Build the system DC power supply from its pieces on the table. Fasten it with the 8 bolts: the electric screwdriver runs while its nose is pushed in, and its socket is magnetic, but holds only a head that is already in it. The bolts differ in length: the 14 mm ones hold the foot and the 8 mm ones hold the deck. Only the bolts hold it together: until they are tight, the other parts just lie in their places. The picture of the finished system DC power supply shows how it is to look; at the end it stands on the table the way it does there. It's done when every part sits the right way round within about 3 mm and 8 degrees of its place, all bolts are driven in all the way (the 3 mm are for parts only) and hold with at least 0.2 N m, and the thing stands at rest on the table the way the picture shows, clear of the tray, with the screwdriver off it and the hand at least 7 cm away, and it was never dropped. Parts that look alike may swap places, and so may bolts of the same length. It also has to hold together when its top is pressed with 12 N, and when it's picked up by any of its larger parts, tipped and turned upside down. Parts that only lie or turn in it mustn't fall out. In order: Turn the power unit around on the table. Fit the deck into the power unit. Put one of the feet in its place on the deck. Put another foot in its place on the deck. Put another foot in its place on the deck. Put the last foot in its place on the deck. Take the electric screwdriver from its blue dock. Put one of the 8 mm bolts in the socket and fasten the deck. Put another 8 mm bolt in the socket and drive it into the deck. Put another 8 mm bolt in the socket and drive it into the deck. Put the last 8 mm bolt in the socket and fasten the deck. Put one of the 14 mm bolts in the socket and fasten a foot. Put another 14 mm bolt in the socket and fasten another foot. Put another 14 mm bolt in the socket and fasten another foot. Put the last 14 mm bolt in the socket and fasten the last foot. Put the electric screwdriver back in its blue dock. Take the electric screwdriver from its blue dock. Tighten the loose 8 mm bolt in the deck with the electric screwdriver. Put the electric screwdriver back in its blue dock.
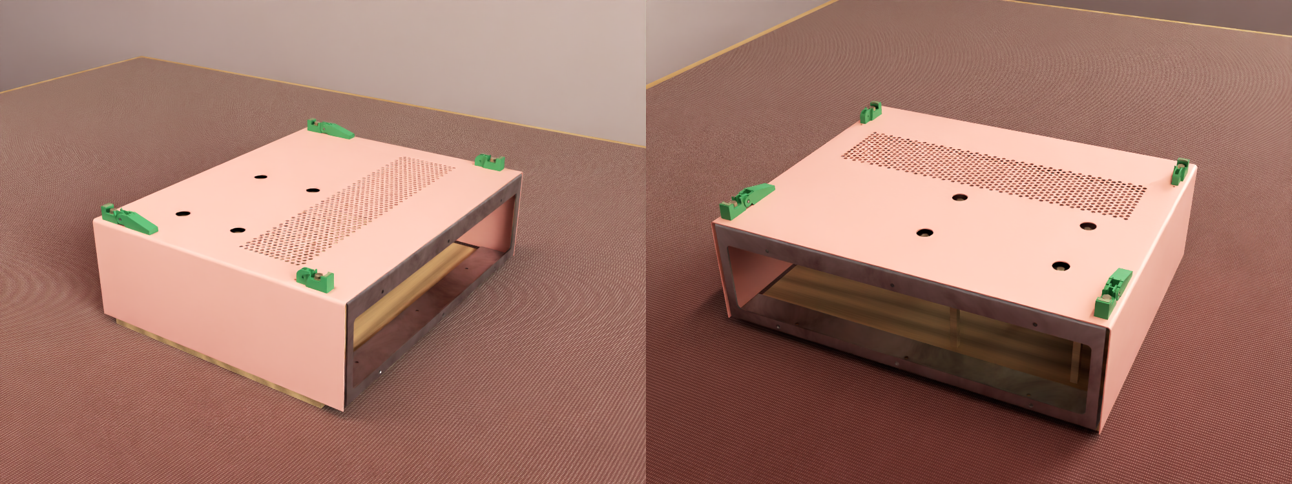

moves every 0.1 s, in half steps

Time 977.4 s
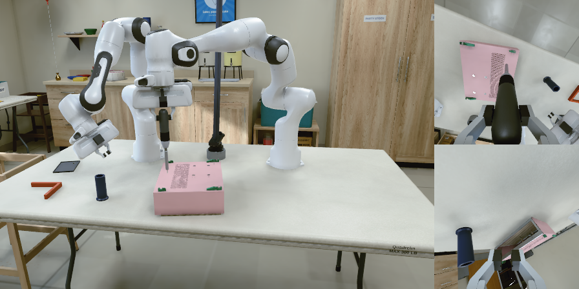C517 R381619611555583490569462562012e401489680 L455567544501600498402501482032e551509620

R409520552514520517500 L468524435
R410520558514520517500 L476522454
R411520560512518518500 L488524472
R411520562512518518500 L495522487
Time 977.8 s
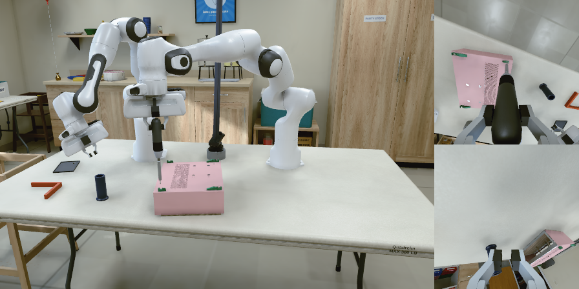C517 R362624623542590490582467547012e398489682 L451573535501600498402501483032e543521613

R413524564514520515500 L501518494
R419526569512522516500 L502510500
R423526572512522518500
R425526578512522518500
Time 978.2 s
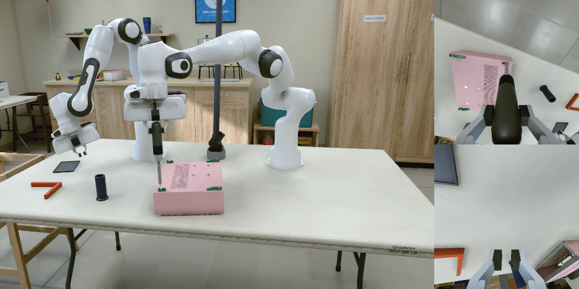C517 R344629638530595492592473530012e393490682 L451575535501600497402500483032e544521612

R427524581512522518500 L500498500
R430526583510522518500
R434530584510524518500
R439536587510526520500
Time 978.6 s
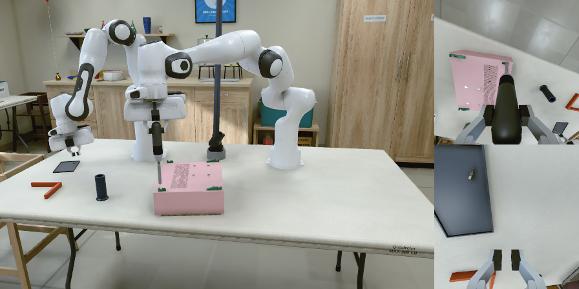C517 R330634656517598495598484512012e387491682 L451575535501600497402501483032e544521612

R443538586510528520500
R451538576510526518500
R458536562508524519500e450522488
R471530545505518515500
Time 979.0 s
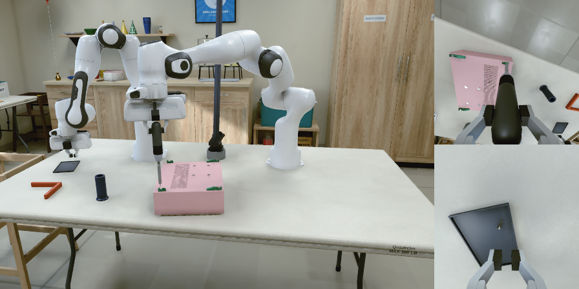C517 R320641670504600498600496494012e377495680 L451575535501600497402501483032e544521612

R484524530504512509500
R491514516503506505500
hold
hold
R500500500500500500500
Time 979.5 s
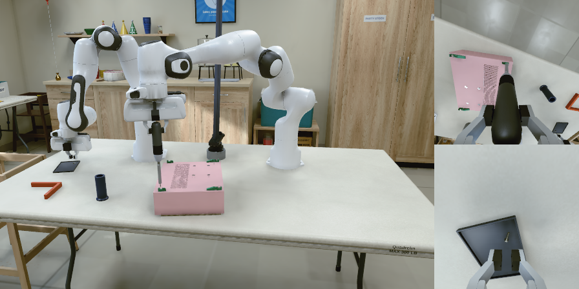C517 R318644674500600500599500488012e373497679 L451575535501600498402501483032e544521612

hold
hold
L500498500
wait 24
L500504502
L501508504
L502510502
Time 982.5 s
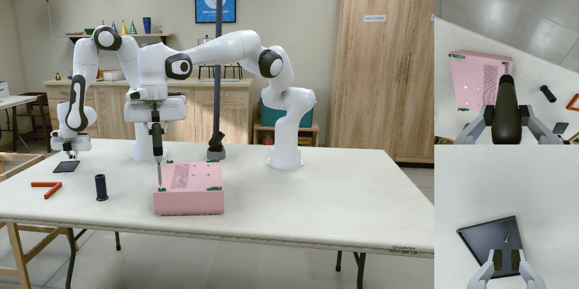C517 R318644674500600500599500488012e373497679 L451576535501600498402501483032e544521612

L502506500
L500504498
L498502500
L500504500
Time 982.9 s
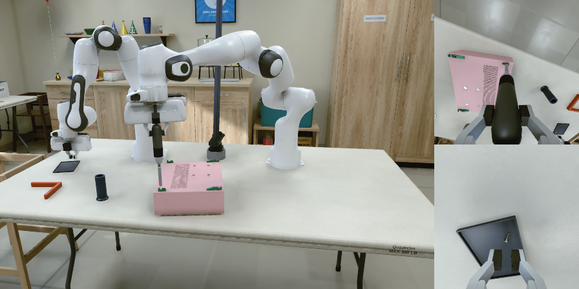C517 R318644674500600500599500488012e373497679 L451577535501600498402501483032e544521612

L500504500
hold
hold
hold
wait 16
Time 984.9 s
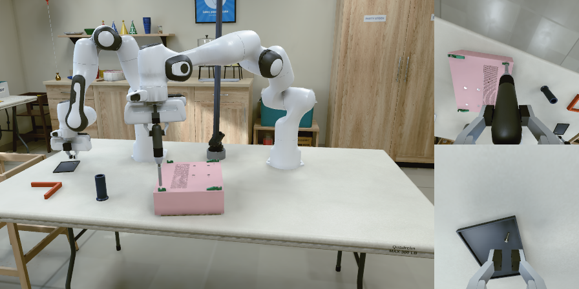C517 R318644674500600500599500488012e373497679 L451577535501600498402501483032e544521612

hold
hold
hold
hold
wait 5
